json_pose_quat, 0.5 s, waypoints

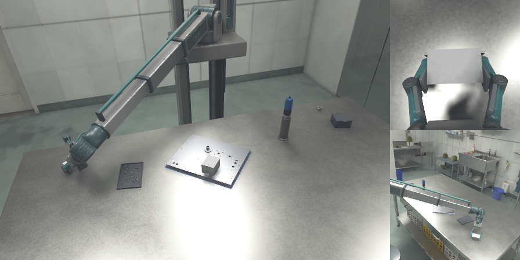R 627 -756 19, -59 -38 -71, -53 85 -1, 65. Base. Camera 1682 -464 831, -80 19 -57, 25 97 -4
{"arm": {"position": [0.627, -0.756, 0.019], "rotation": [0.365, 0.254, -0.889, 0.108], "gripper": 0.065}, "base": [0.000, 0.000, 0.000]}

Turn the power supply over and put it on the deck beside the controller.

{"arm": {"position": [0.635, -0.741, 0.077], "rotation": [0.361, 0.301, -0.877, 0.095], "gripper": 0.056}}
